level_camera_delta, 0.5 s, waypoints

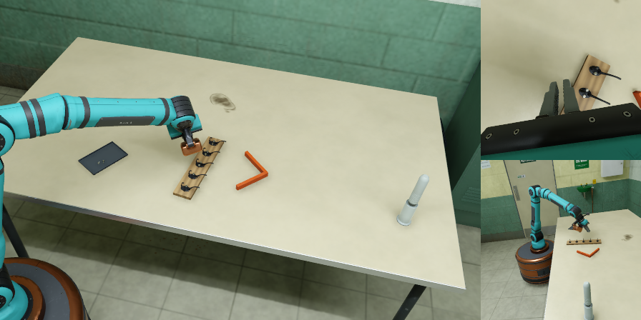R -129 1112 1223, 4 88 46, 93 -20 30, 10. Base. Camera 1199, 4 71 71, 100 -5 0

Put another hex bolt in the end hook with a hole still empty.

R417499474514423460500 B500500500
